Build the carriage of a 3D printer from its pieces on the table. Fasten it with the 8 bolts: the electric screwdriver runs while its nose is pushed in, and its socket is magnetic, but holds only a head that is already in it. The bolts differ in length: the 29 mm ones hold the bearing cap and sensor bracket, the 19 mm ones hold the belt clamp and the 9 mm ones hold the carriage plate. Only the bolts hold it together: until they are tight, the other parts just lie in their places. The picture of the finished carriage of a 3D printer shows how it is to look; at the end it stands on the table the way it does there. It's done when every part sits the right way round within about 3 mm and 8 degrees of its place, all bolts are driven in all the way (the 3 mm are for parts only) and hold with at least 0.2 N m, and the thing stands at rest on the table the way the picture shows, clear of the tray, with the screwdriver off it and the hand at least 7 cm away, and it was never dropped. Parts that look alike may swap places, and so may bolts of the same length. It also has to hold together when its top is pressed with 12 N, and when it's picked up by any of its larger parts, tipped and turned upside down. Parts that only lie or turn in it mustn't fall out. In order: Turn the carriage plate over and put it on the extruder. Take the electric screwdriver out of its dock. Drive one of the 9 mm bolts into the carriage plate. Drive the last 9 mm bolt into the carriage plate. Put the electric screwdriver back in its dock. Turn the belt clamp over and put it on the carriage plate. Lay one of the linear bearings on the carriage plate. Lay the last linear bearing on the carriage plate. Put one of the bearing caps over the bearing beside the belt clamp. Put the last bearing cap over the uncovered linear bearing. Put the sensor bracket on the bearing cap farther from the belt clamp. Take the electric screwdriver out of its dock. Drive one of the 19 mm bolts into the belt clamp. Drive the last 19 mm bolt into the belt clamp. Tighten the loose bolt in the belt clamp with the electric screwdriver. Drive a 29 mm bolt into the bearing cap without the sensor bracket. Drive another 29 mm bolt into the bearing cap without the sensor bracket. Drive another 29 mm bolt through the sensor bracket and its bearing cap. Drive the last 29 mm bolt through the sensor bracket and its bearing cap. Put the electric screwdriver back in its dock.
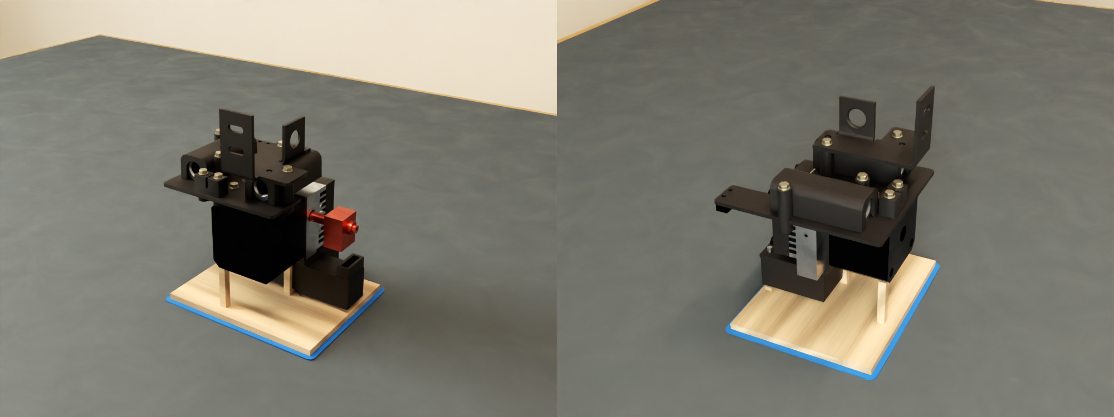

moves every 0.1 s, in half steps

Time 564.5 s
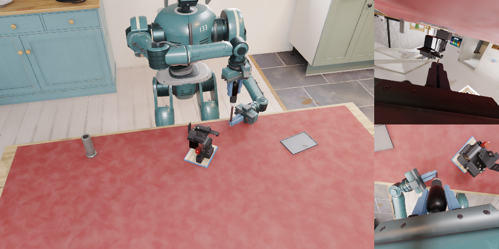C542 R549695509504600500414503449034e476643500 L553739511420498440560501420003e576727617

L500500500500500500508
hold
hold
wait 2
R500494500 L503500503
R500482500 L518498515
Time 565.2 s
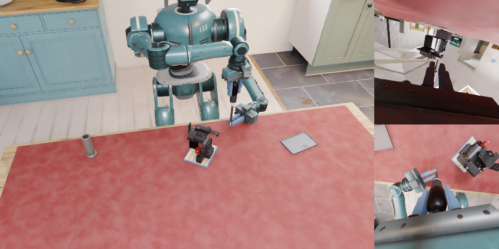C542 R549695509503600500414503449034e476642500 L553739511420498440560501420011e576727617

R498468499 L537498527501500498500
R488450492498500499500 L558500528502504488500
R475438479 L577500522505510474500e562476504
R464436469500500500500 L591500506511516455500
R458440462 L598502491514520441500
